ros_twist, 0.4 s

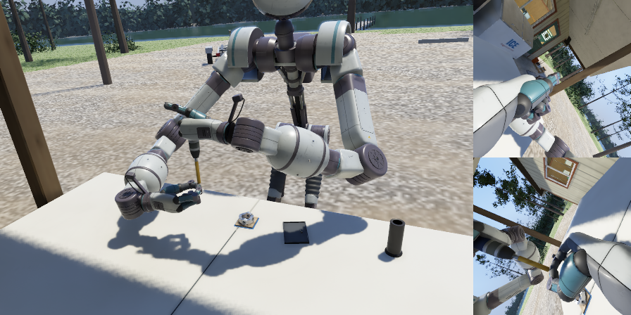R 668 -112 179, -78 60 18, 60 80 -7, 0, tips 24 50 133, 28 66 134, 9 55 87. L 612 -166 392, -69 -72 2, -72 69 7, 0, tips 84 -118 98, 32 -44 78, 7 -44 74. Base. Camera 1448 436 675, -81 -43 -39, -43 90 -8

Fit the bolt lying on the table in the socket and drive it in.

right_twist: {linear: {x: 0.000, y: 0.000, z: 0.000}, angular: {x: 0.00, y: 0.00, z: 0.00}}
right_gripper: {position: 0.000}
right_thumb: {thumb_x: 0.000, thumb_y: 0.000, thumb_z: 0.000}
right_index: {index_x: 0.000, index_y: 0.000, index_z: 0.000}
right_middle: {middle_x: 0.000, middle_y: 0.000, middle_z: 0.000}
left_twist: {linear: {x: 0.000, y: -0.003, z: -0.003}, angular: {x: 0.00, y: 0.00, z: 0.00}}
left_gripper: {position: 0.000}
left_thumb: {thumb_x: 0.000, thumb_y: 0.000, thumb_z: 0.000}
left_index: {index_x: 0.000, index_y: 0.000, index_z: 0.000}
left_middle: {middle_x: 0.000, middle_y: 0.000, middle_z: 0.000}
cmd_vel: {linear: {x: 0.000, y: 0.000}, angular: {z: 0.000}}
